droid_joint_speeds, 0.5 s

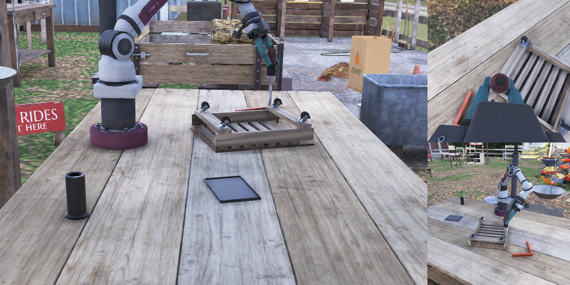R joints -42 44 67 -62 83 75, 474 238 216, 42 -40 -82, -69 -72 0, 29. Camera 271 -1607 475, 1 96 -28, 100 0 2

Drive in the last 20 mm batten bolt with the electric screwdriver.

[0.00, 0.00, 0.04, 0.00, -0.03, 0.04, 1.00]
